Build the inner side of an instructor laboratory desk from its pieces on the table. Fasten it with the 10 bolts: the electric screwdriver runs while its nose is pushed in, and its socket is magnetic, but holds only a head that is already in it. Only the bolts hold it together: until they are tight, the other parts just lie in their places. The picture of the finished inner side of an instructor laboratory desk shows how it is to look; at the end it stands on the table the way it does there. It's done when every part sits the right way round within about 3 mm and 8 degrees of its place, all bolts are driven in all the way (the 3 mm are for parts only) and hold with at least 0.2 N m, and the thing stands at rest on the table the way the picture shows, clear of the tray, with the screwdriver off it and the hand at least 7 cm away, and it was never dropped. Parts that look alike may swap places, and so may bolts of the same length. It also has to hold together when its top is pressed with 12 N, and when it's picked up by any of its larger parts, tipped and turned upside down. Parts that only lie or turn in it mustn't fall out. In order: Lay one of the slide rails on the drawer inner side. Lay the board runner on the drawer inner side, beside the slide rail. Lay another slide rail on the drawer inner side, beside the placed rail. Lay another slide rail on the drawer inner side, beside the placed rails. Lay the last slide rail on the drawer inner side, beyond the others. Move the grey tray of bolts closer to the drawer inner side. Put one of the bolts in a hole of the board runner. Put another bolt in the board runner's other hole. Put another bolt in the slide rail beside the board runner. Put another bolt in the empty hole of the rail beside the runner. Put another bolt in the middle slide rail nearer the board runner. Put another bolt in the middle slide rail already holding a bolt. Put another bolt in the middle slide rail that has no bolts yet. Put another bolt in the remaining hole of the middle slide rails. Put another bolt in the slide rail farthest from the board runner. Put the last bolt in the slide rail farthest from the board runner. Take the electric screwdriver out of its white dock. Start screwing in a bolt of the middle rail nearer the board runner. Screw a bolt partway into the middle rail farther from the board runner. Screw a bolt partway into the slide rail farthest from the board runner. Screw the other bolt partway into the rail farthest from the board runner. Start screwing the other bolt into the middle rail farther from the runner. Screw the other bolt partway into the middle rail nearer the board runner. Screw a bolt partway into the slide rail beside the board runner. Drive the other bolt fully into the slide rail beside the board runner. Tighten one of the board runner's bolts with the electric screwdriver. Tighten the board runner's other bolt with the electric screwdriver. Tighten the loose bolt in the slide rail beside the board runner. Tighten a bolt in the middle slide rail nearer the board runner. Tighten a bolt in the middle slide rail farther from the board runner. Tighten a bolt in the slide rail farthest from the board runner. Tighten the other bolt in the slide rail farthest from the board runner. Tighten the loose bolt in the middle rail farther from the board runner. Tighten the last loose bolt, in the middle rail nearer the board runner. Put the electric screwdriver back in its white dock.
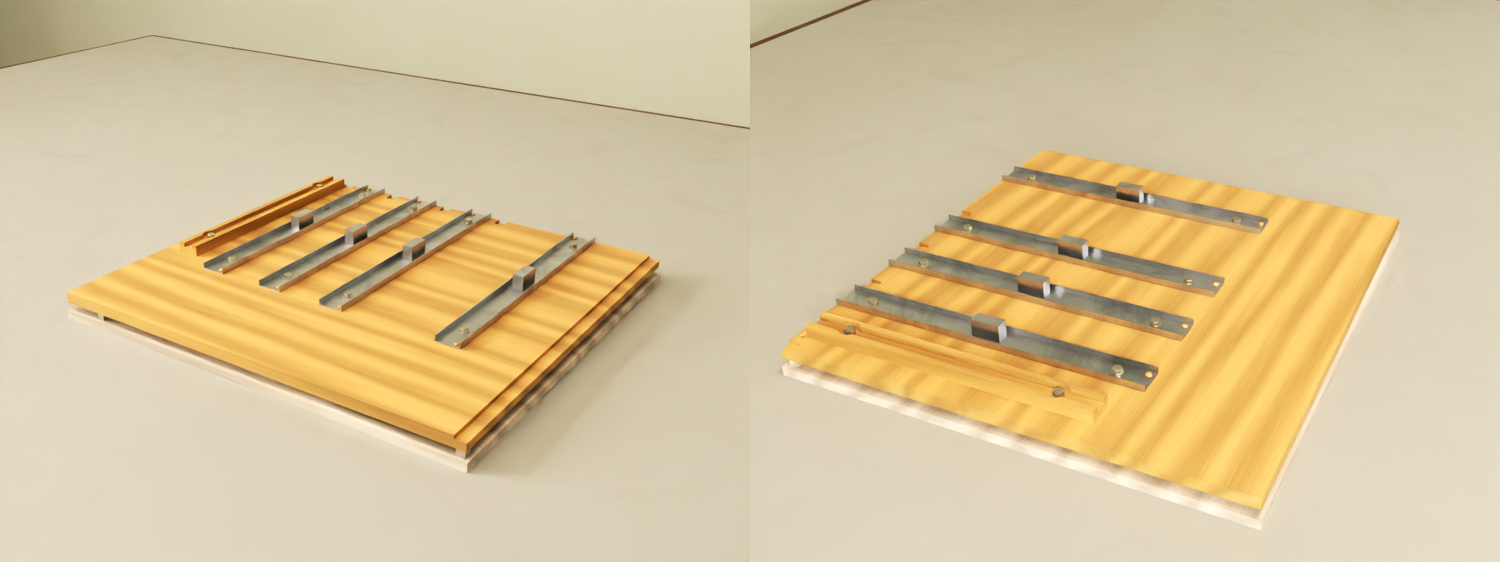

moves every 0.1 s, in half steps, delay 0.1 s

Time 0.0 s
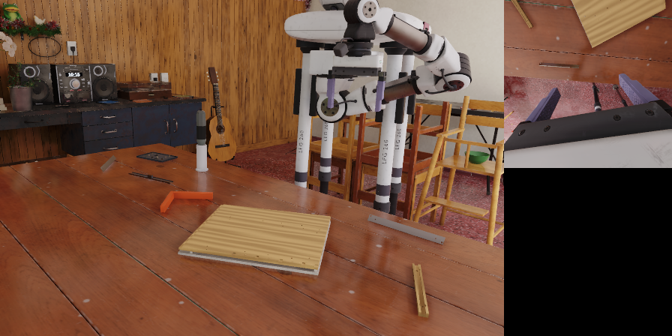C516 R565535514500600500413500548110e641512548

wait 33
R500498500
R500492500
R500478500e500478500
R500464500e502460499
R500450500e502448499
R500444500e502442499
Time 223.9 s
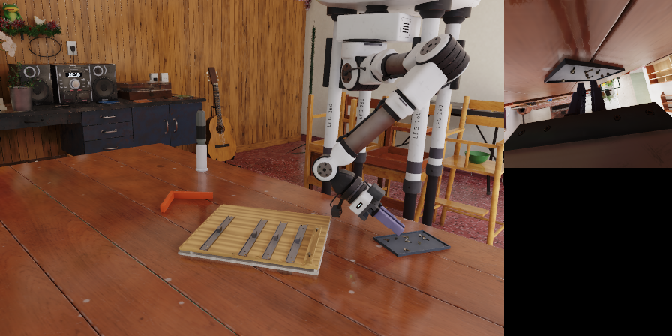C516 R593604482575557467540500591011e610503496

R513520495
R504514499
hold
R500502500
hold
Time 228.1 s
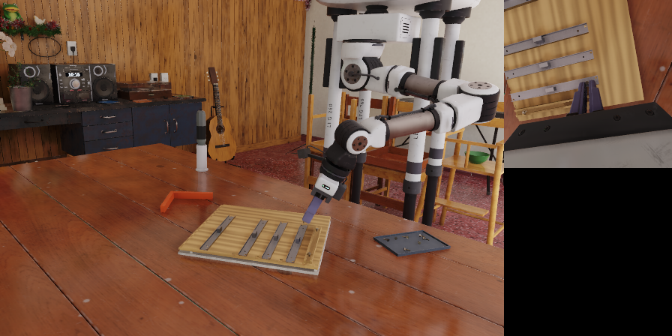C516 R535601489461591511527500596006e642529512

hold
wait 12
R500502500
R500508500
R498512501
R500510500
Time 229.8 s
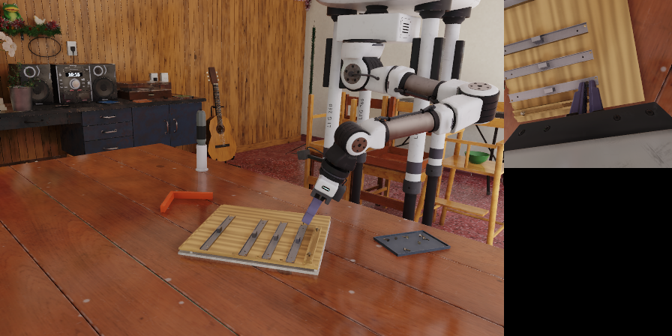C516 R535602489461591511527500596006e642530512

R500508500
R502506499
R500506500
hold
R499504498
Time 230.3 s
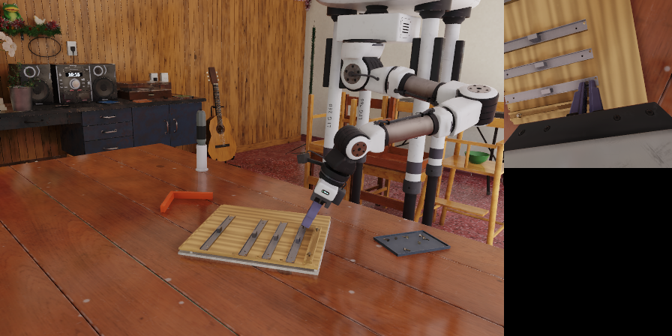C516 R535604489461591511527500596006e641531512

R499504498
R500504500
hold
hold
hold
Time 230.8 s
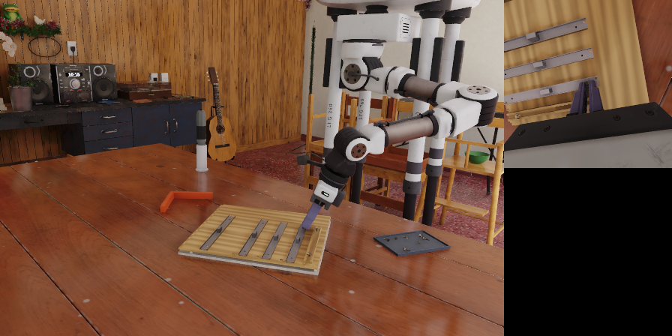C516 R535604489461591511527500596006e641531512

hold
hold
hold
R500500500500500500505
hold
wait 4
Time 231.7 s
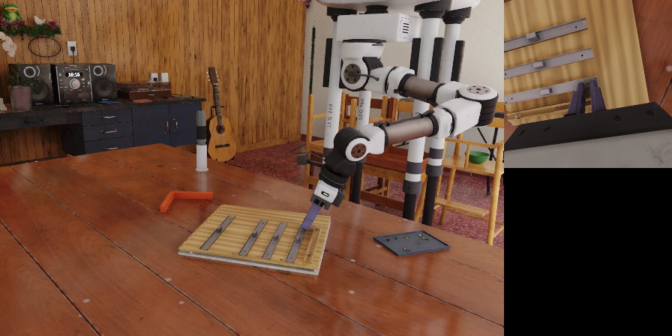C516 R535604489461591511527500596011e641531512

hold
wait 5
R502484499499498498500
R505462496499496496500
R524454489496484484500
R544460481496468467500e492424484
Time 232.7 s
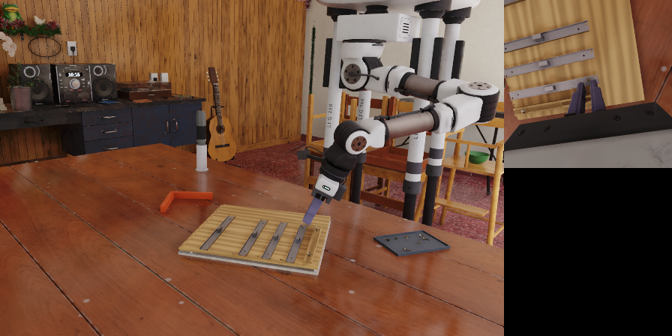C516 R537598488465593508522500598011e642526512

R560476477496458456500
R564490478499454451500
R569500478502452450500e457442471
R569500478507452450500
R568498482513452450500
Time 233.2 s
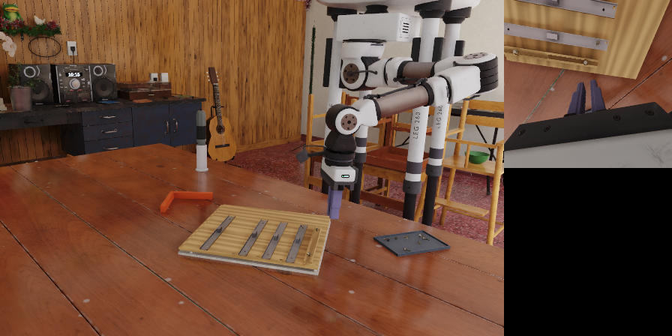C516 R554596482505600501481500598011e633509506

R567496485516452453500
R566498488521452454500
R566496488523452455500e454496475
R562494489529454457500
R560494490532454460500
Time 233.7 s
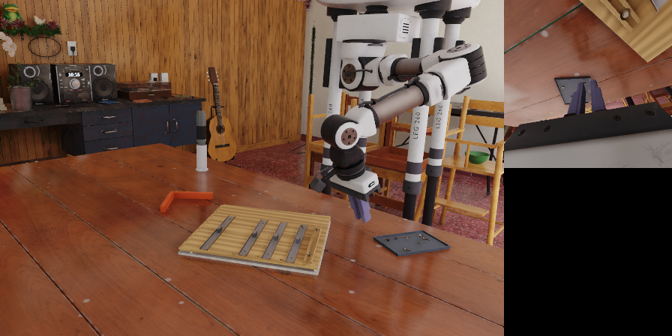C516 R571594478539587529441500580011e622507500

R557498491534454466500
R554498490535454467500e465530486
R548508492535458474500e458526484
R538522494531466480500
R526534494520478486500
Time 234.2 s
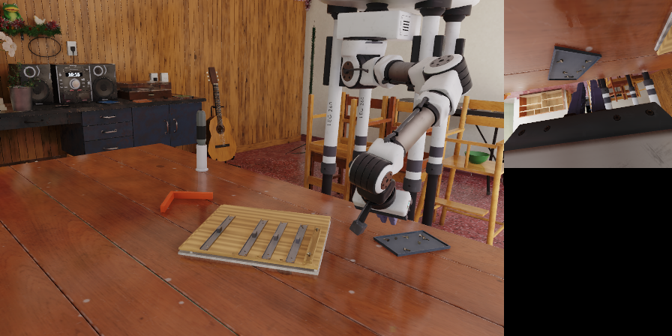C516 R584595476540561568414499552011e612516496

R512540498508490493500
R504530500
R500512500500500500500
hold
hold
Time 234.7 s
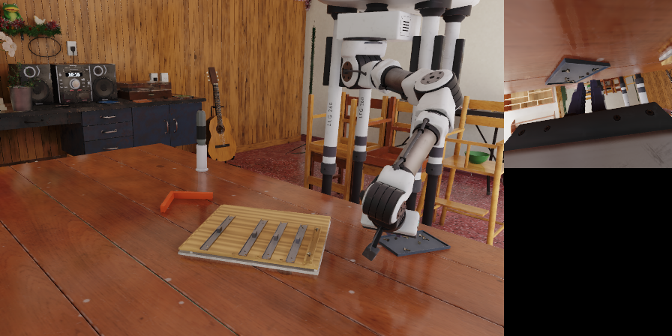C516 R586601475539557572412500547011e609522496

R500500500
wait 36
R503504507
R510508520
R516510530
R517510534
